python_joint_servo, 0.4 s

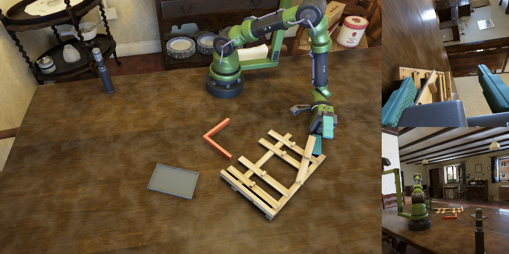R joints -50 52 5 112 -133 99 43, 419 222 831, 92 -38 -13, 12 -5 99, 94. Camera 884 -242 1508, -66 6 -74, 14 99 -4
arm.servo_j([-0.875, 0.901, 0.083, 1.951, -2.326, 1.728, 0.742])
arm.gripper.move(0.094)

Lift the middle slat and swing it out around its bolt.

arm.servo_j([-0.879, 0.914, 0.078, 1.917, -2.306, 1.736, 0.715])
